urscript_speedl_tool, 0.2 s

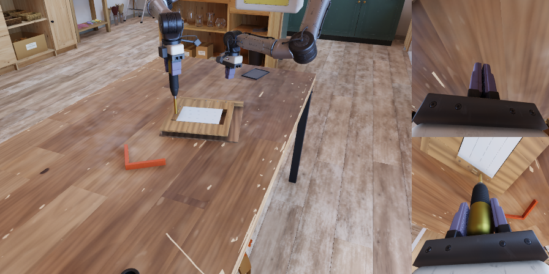R -125 425 1213, 1 100 0, 55 -1 -83, 36. L 113 559 1511, -7 100 -6, -66 0 75, 2. Base. Camera 650, 0 51 86, 100 0 0

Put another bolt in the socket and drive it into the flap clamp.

speedl(in_tool([-0.002, -0.001, 0.019, 0.00, 0.00, 0.00]), a=5) # right
rq_move(254) # right
speedl(in_tool([0.164, -0.029, -0.015, 0.07, -0.33, -1.38]), a=5) # left
rq_move(243) # left
set_base([0.000, 0.000, 0.00])
